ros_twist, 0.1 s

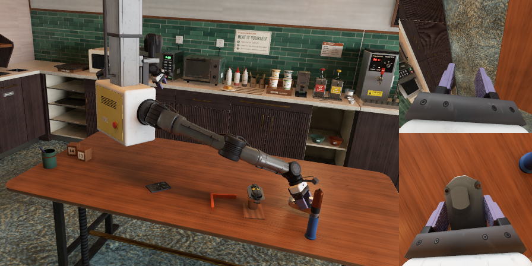R 491 -807 58, 13 -55 -82, -97 -23 0, 70. L 527 403 398, 56 15 -82, -79 -21 -58, 43. Base. Camera -860 -1482 867, 65 69 -33, 74 -67 6

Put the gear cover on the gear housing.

right_twist: {linear: {x: 0.000, y: 0.000, z: 0.000}, angular: {x: 0.00, y: 0.00, z: 0.00}}
right_gripper: {position: 0.060}
left_twist: {linear: {x: 0.000, y: 0.000, z: 0.000}, angular: {x: 0.00, y: 0.00, z: 0.00}}
left_gripper: {position: 0.043}
cmd_vel: {linear: {x: 0.000, y: 0.000}, angular: {z: 0.00}}
